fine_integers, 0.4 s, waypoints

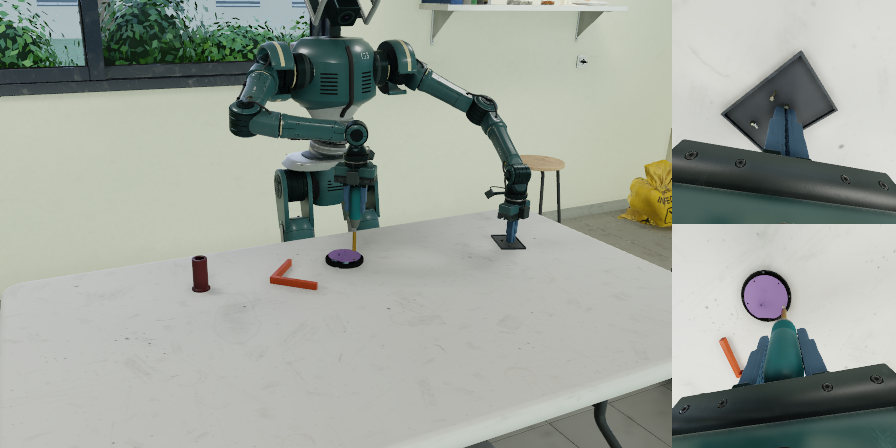R 450 -125 937, 0 0 -100, 63 77 0, 33. L 479 414 775, 0 0 -100, -33 94 0, 2. Base. Camera 1942 -876 1491, -85 40 -34, 42 91 1
44980,-12476,93699,10569,29551,57,3311,47898,41353,77501,5220,-30979,46,175,0,0,0

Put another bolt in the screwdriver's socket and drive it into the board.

44992,-12462,93788,10569,29551,57,1529,47812,40551,79294,5258,-30910,109,1,2,26,1
